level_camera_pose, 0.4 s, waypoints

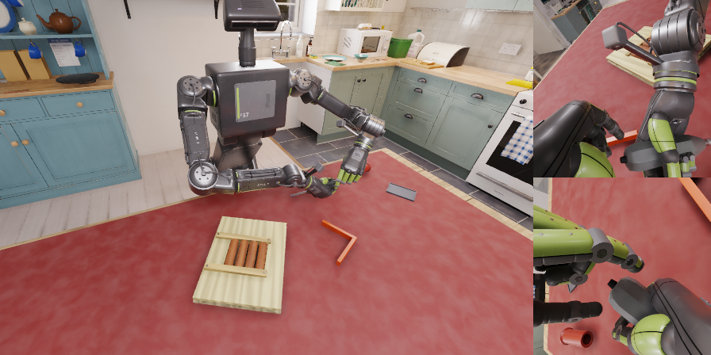R 279 579 799, 60 10 79, 52 70 -49, 0, tips 15 50 123, 16 60 124, 6 42 78, -10 38 74, -22 36 71. L 281 537 734, -19 98 9, 44 0 90, 35, tips 15 -12 125, 15 -81 125, 7 -44 74, -10 -41 66, -21 -39 59. Base. Camera 681, 2 58 81, 100 -3 0
R570645450560510579552570451000t500500500i500500500m500500500r500500500l500500500 L570634433481598509544500590035t500500500i500500500m500500500r500500500l500500500 B500500500

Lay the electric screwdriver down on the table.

R570645450560511579551571451000t502516493i502488495m500500495r500503491l502503489 L570636434481598509544500590035m500500499r500500499l500500499
